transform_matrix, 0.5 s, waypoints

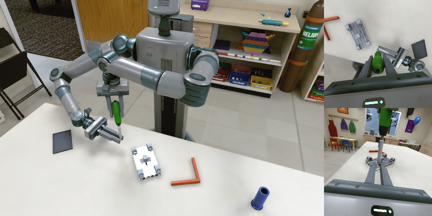R 485 -82 70, 9 98 -16, 100 -9 0, 16. L 485 -73 237, 0 0 -100, 43 -90 0, 36. Base. Camera 1135 379 889, -73 -27 -63, -35 94 1
right matrix: 0.019 0.996 0.087 0.485 0.155 -0.089 0.984 -0.082 0.988 -0.005 -0.156 0.070; gripper: 0.016
left matrix: 0.904 0.428 0.001 0.485 0.428 -0.904 -0.003 -0.073 0.000 0.003 -1.000 0.237; gripper: 0.036
base: 0.000 0.000 0.000

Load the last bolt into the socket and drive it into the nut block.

right matrix: 0.017 0.996 0.087 0.485 0.156 -0.088 0.984 -0.082 0.988 -0.004 -0.157 0.069; gripper: 0.009
left matrix: 0.904 0.427 0.000 0.485 0.427 -0.904 -0.008 -0.073 -0.004 0.007 -1.000 0.267; gripper: 0.026
base: 0.000 0.000 0.001
